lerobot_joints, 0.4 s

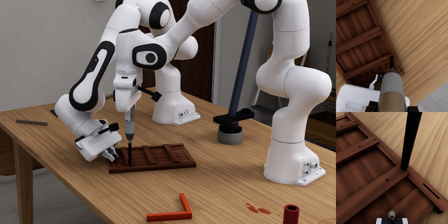R joints 39 42 -18 112 74 69 28, 515 -37 31, -40 69 -61, 87 50 0, 2. L joints -15 13 52 128 -16 46 3, 490 39 209, 0 2 -100, 71 71 1, 32. Camera 1359 1529 774, -54 -78 -31, -83 56 2
{"right_j1.pos": 39.0, "right_j2.pos": 42.0, "right_j3.pos": -17.8, "right_j4.pos": 112.2, "right_j5.pos": 74.1, "right_j6.pos": 68.7, "right_j7.pos": 28.1, "right_grip.pos": 2, "left_j1.pos": -14.8, "left_j2.pos": 12.7, "left_j3.pos": 52.4, "left_j4.pos": 128.0, "left_j5.pos": -15.5, "left_j6.pos": 45.7, "left_j7.pos": 2.7, "left_grip.pos": 40}

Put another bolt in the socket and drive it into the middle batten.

{"right_j1.pos": 38.9, "right_j2.pos": 42.5, "right_j3.pos": -17.7, "right_j4.pos": 111.9, "right_j5.pos": 74.2, "right_j6.pos": 68.6, "right_j7.pos": 27.9, "right_grip.pos": 0, "left_j1.pos": -14.8, "left_j2.pos": 12.8, "left_j3.pos": 52.4, "left_j4.pos": 127.9, "left_j5.pos": -15.5, "left_j6.pos": 45.9, "left_j7.pos": 2.7, "left_grip.pos": 0}
